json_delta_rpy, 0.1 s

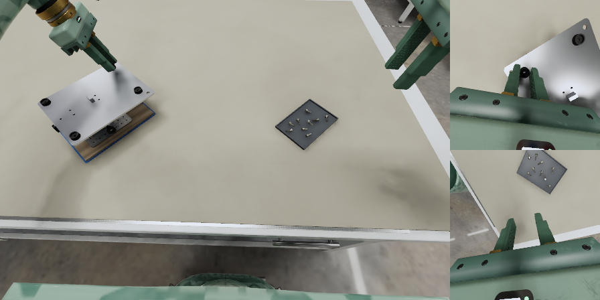R 477 -262 233, 0 0 -100, 100 -8 0, 36. L 660 313 98, 4 -34 -94, -100 -10 0, 19. Base. Camera 201 2 450, 51 1 -86, 3 -100 0

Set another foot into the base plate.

{"left": {"position": {"x": -0.2, "y": -0.5, "z": -2.0}, "grip": 0.13}}
